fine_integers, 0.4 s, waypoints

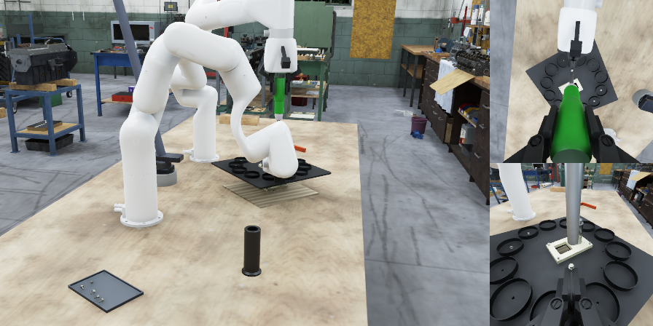R 430 -85 127, -20 93 -31, 98 21 1, 2. L 424 -58 379, 2 -1 -100, -95 -30 -1, 34. Camera 630 -1581 596, -19 94 -29, 98 21 2
43049,-8489,12680,-12526,-15538,-9163,178,42428,-5815,37864,25364,-18523,322,3430

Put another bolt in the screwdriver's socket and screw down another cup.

43051,-8487,12685,-12524,-15540,-9164,0,42255,-5962,35004,25366,-18522,326,0
